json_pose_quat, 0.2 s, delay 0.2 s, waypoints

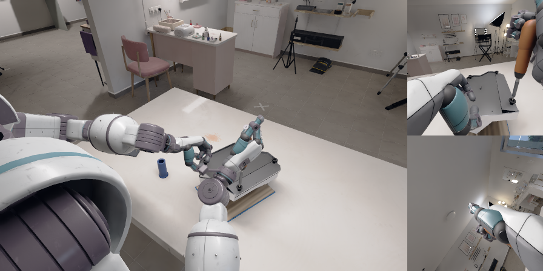R 600 -174 428, 76 56 31, 48 -82 31, 0, tips 84 118 98, 32 61 94, 7 60 89. L 525 -73 232, 12 -46 -88, -99 -5 -11, 3, tips 24 -41 133, 27 -75 136, 9 -54 93. Base. Camera 16 -441 884, 63 46 -63, 58 -81 -1
{"right": {"position": [0.600, -0.174, 0.428], "rotation": [0.125, -0.519, -0.272, -0.801], "gripper": 0.000, "thumb": [0.084, 0.118, 0.098], "index": [0.032, 0.061, 0.094], "middle": [0.007, 0.060, 0.089]}, "left": {"position": [0.525, -0.073, 0.232], "rotation": [0.128, 0.693, -0.678, 0.209], "gripper": 0.003, "thumb": [0.024, -0.041, 0.133], "index": [0.027, -0.075, 0.136], "middle": [0.009, -0.054, 0.093]}, "base": [0.000, 0.000, 0.000]}

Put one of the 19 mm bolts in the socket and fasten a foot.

{"right": {"position": [0.601, -0.173, 0.421], "rotation": [0.125, -0.516, -0.276, -0.801], "thumb": [0.083, 0.118, 0.099], "index": [0.032, 0.061, 0.091], "middle": [0.007, 0.062, 0.087]}, "left": {"position": [0.525, -0.074, 0.232], "gripper": 0.004, "middle": [0.009, -0.054, 0.092]}}
